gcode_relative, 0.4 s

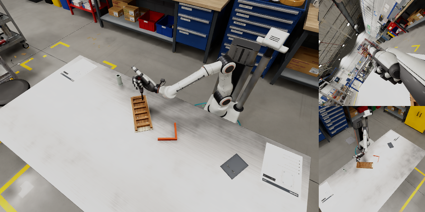R 508 -586 1004, 76 -65 7, -65 -76 5, 0, tips 89 137 113, 31 54 85, 8 51 76, -17 53 67, -40 54 86. Base. Camera 1151 50 1847, -54 -32 -78, -51 86 0

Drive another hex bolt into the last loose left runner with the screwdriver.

G91 G1 X-42.5 Y-27.5 Z2.0 A7.7 B-11.1 C-0.1 S0.0
M100 (thumb) -2.6 1.0 -0.5
